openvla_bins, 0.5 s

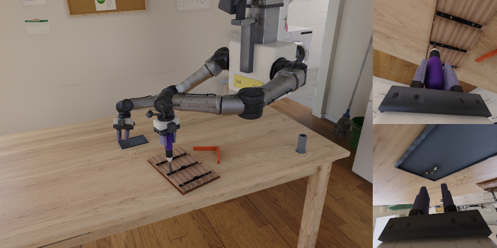R -335 75 1530, -1 98 -17, 99 0 -10, 28. L -77 69 1201, 4 90 44, 79 -30 53, 34. Base. Camera 763, -4 -90 -43

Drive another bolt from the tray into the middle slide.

130 129 130 116 133 131 77 128 128 128 128 128 128 4 128 128 128
